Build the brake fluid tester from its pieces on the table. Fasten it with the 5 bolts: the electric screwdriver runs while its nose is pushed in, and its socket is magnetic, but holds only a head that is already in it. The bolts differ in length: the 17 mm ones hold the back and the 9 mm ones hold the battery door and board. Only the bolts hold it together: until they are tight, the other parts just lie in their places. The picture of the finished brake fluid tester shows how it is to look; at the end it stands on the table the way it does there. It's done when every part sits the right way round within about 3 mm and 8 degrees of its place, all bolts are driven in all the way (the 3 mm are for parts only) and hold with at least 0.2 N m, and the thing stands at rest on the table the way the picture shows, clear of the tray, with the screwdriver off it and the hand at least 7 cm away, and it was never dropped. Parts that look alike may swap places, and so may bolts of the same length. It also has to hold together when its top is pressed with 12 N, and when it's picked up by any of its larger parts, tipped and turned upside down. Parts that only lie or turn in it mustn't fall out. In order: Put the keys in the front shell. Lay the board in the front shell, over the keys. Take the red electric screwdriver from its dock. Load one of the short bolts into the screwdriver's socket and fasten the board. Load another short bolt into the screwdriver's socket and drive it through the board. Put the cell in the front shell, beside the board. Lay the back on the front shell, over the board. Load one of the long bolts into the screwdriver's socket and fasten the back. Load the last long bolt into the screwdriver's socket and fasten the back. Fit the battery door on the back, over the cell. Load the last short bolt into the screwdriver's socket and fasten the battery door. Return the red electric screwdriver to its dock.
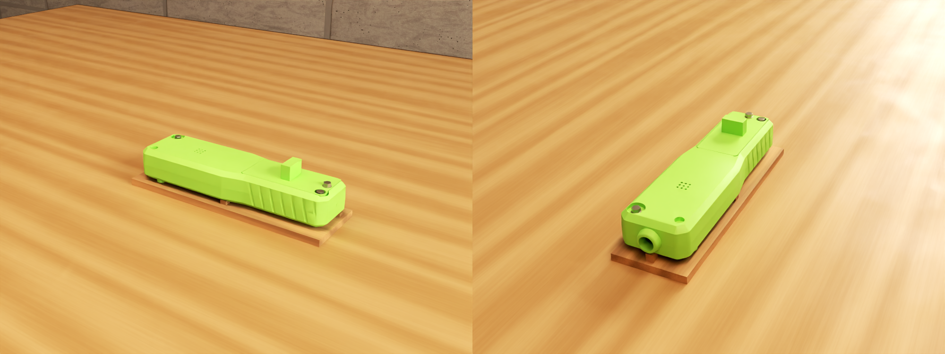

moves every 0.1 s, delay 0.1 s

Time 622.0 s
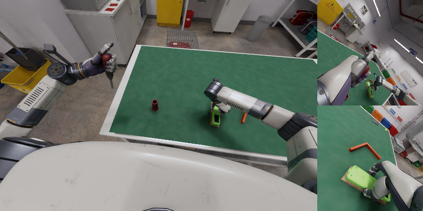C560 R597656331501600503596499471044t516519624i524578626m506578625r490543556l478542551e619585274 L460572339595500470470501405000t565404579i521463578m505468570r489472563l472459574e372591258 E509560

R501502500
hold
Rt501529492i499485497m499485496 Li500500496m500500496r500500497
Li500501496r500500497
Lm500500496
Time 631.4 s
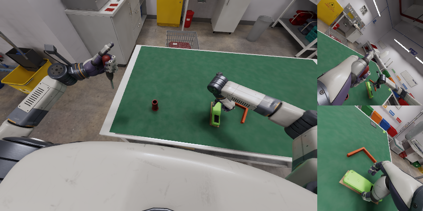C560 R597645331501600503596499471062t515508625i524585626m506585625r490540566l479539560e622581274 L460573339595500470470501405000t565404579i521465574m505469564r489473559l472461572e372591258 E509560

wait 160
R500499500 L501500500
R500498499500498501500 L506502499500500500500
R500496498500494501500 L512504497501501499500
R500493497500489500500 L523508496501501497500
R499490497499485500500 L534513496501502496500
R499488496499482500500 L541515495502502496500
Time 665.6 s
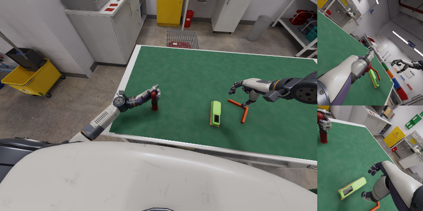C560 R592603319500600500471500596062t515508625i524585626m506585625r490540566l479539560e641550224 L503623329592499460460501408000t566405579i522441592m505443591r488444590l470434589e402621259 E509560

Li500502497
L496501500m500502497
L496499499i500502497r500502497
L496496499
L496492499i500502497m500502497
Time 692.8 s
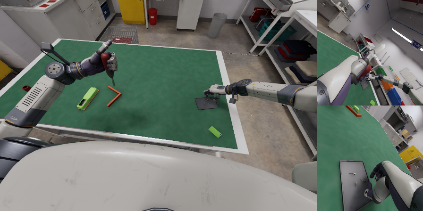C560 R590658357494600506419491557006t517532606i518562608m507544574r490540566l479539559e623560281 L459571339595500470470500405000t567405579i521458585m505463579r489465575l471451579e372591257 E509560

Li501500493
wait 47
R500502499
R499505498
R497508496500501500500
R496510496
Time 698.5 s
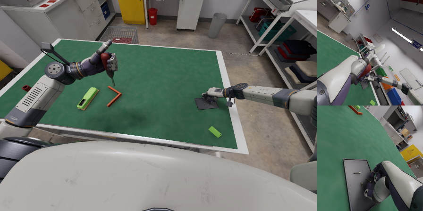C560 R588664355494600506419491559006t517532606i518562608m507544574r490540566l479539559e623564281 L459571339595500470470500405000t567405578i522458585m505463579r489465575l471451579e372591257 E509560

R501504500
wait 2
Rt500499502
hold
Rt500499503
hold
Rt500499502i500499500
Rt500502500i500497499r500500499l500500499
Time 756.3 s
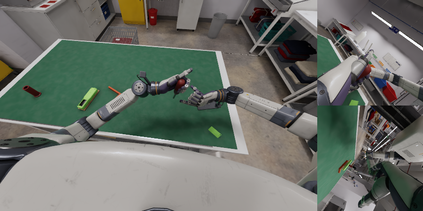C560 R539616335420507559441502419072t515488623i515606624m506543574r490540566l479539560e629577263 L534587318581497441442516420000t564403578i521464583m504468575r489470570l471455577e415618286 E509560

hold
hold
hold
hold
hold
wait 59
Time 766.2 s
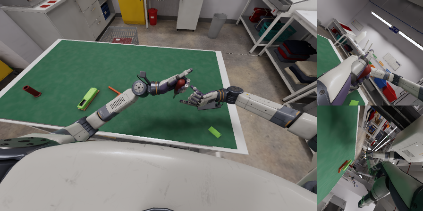C560 R539616335420507559441502419072t515488623i515606624m506543574r490540566l479539560e629577263 L534587318581497441442516420000t564403578i521464583m504468575r489470570l471455577e415618286 E509560

hold
hold
hold
hold
hold
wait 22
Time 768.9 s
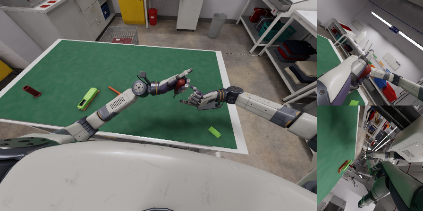C560 R539616335420507559441502419072t515488623i515606624m506543574r490540566l479539560e629577263 L534587318581497441442516420000t564403578i521464583m504468575r489470570l471455577e415618286 E509560

hold
hold
hold
hold
hold
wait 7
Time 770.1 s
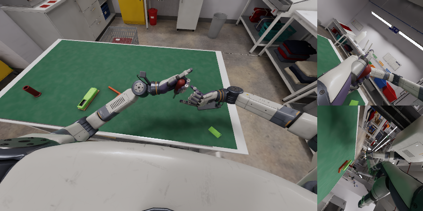C560 R539616335420507559441502419072t515488623i515606624m506543574r490540566l479539560e629577263 L534587318581497441442516420000t564403578i521464583m504468575r489470570l471455577e415618286 E509560

hold
hold
hold
hold
hold
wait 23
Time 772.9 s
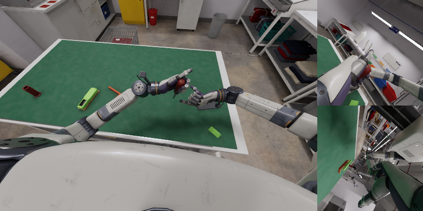C560 R539616335420507559441502419072t515488623i515606624m506543574r490540566l479539560e629577263 L534587318581497441442516420000t564403578i521464583m504468575r489470570l471455577e415618286 E509560

hold
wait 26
R501500503498500500500
R502500505495501498500
R502503505491501496500
R501506503487500494500e499490510
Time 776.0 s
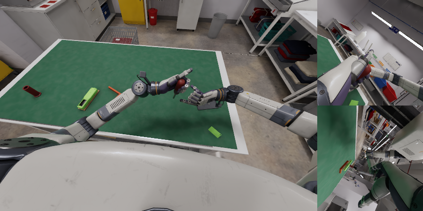C560 R539617336421513559440498420072t515488623i515606624m506543574r490540566l479539560e629576264 L534587318581497441442516420000t564403578i521464583m504468575r489470570l471455577e415618286 E509560

R501510502484499493500
R502510502483499492500
R503511501483500492500
R503510501483501492500
R504510501484502491500
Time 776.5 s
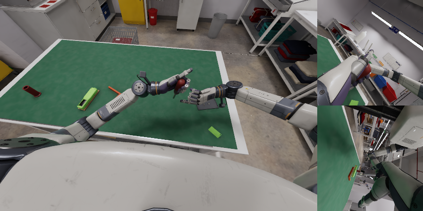C560 R541622337423537552439484422072t515487623i515606624m506543574r490540566l479539560e628572269 L534587318581497441442516420000t564403578i521464583m504468575r489470570l471455577e415618286 E509560

R504509502484502491500
R505509503483503491500
R505509503484503491500
R506508503484504490500
R506508503484505490500
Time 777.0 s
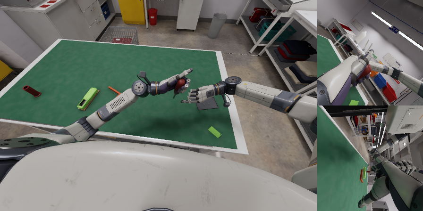C560 R544629338435565539431472433072t515487623i515606624m506543574r490540566l479539560e626567275 L534587318581497441442516420000t564403578i521464583m504468575r489470570l471455577e415618286 E509560

R506507503485506490500
R507507503485506490500
R507506503485506490500e495486511 L501500498499500501500
R507506503486507491500 L502500495497501500500
R507505503486508491500 L503501491494501500500
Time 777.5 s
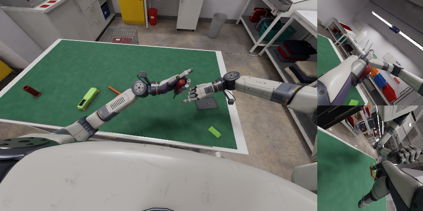C560 R548633339452584525420469449072t515487623i515606624m506543574r490540566l479539560e624561280 L535587317580496441442515420000t564403578i521464583m504468575r489470570l471455577e414618286 E509560

R507505504486508490500 L505502487490502499500
R507505504486509490500 L506502484488502499500
R507504505487510490500 L506502485488502498500m501498492
R507504505487510491500 L505502488491501499500
R508503505488510491500 L504502492494501499500
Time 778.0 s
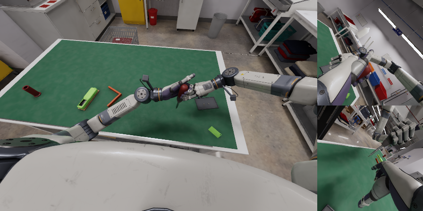C560 R552636340468594511409473469072t515487623i515606624m506543574r490540566l479539560e621556284 L537587311578483440440502420000t564403578i521464583m505469575r489470570l471455577e415619283 E509560

R508503505488511491500 L502500496
R507502505488511490500
R507502506489512491500
R506501506489512491500 L499500500
R507502505489513491500
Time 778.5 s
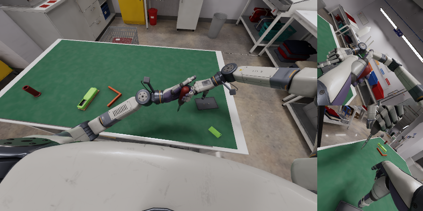C560 R557637343484599495402484493072t515487623i515606624m506543574r490540566l479539560e618551289 L538588309578481441439499421000t564403578i521464583m505469574r489470570l471455577e415620282 E509560

R507502506490513491500e494494506
R508502506490513492500e497499503
R507501507490514492500e497500503
R506500507491514492500
R505500507492514492500e495496505
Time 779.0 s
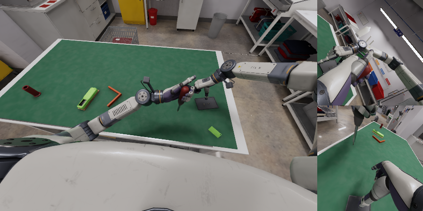C560 R561638346497597477402502521072t515487623i515606624m506543574r490540566l479539560e614548292 L538587309578481440439500421000t564403578i521464583m505469574r489470570l471455577e415620282 E509560

R506499508492515492500e496498504
R506500508492515492500e496500503
R507500508492515493500e497500503 Le500498499
R507499508492516493500
R506498508493516493500e496496504
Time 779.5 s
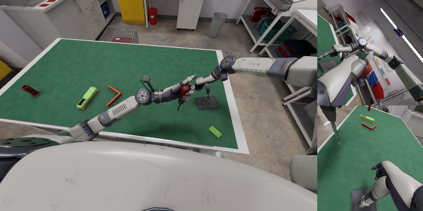C560 R564638349501593463413519545072t515487623i515606624m506543574r490540566l479539560e612547294 L538587309578481441439500421000t564403578i521464583m505469574r489470570l471455577e415620281 E509560

R505501506494514493500 Le499499500
R503500505496511495500
R502500505498507497500e499499501
R501499502499504498500 Le499499501
hold
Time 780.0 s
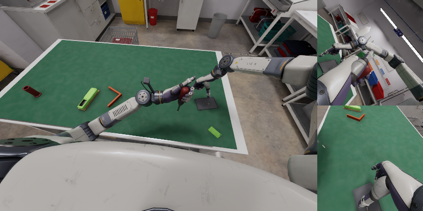C560 R566639352502590456424530558072t515487623i515606624m506543574r490540566l479539560e611548295 L538589309578481440439500421000t564403578i521464583m505469574r489470570l471455577e416621280 E509560

R500500499500500500500
L500499500
hold
hold
B500501500
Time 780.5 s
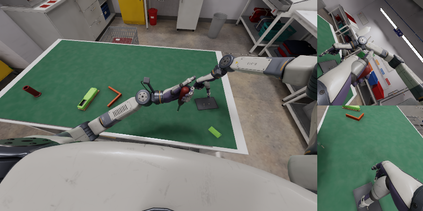C560 R566638352502590456424530558072t515487623i515606624m506543574r490540566l479539560e611547295 L538588309578481440439500421000t564403578i521464583m505469574r489470570l471455577e416621281 E509560

B500505500
B500512500
B500520500
B499527500
B499534500
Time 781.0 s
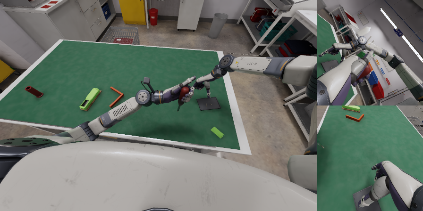C560 R566638352501590456424529558072t515487623i515606624m506543574r490540566l479539560e610547295 L538588309578481440439499421000t564403578i521464583m505469574r489470570l471455577e415621281 E509560

B500541500
B499547500
B498551500
B499556500
B499561500
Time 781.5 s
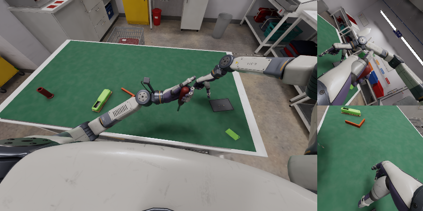C560 R566638352501590456424529558072t515487623i515606624m506543574r490540566l479539560e610547295 L538588309578481440439500421000t564403578i521464583m505469574r489470570l471455577e415621281 E509560

B499564500
B499568500
B498570500
B498573500
B499573500
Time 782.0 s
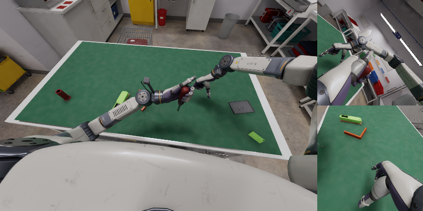C560 R566638352502590456424529558072t515487623i515606624m506543574r490540566l479539560e611547295 L538588309578481440439500421000t564403578i521464583m505469574r489470570l471455577e415621281 E509560

B499575501
B498576500
B498575500
B499574500
B499570500
